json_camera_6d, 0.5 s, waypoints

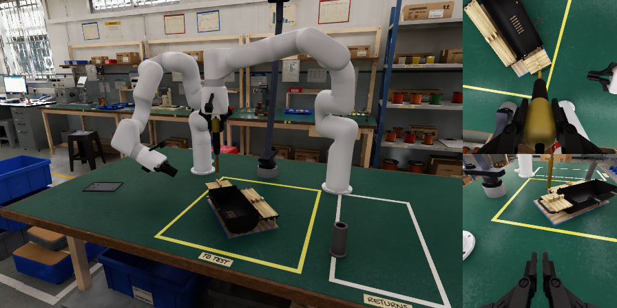R -264 74 1231, 87 50 1, -17 30 -94, 8. L -60 -113 1107, 2 95 30, -98 -4 19, 35. Camera 530, -2 -95 -30
{"right": {"position": [-0.264, 0.074, 1.231], "rotation": [0.472, -0.811, -0.346, -0.169, 0.302, -0.938], "gripper": 0.008}, "left": {"position": [-0.060, -0.113, 1.107], "rotation": [-0.193, 0.299, -0.934, -0.981, -0.043, 0.189], "gripper": 0.035}}

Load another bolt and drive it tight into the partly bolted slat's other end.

{"right": {"position": [-0.339, 0.081, 1.239], "rotation": [0.636, -0.460, -0.620, -0.569, 0.264, -0.779], "gripper": 0.009}, "left": {"position": [-0.008, -0.096, 1.076], "rotation": [-0.042, 0.301, -0.953, -0.999, 0.006, 0.046], "gripper": 0.000}}
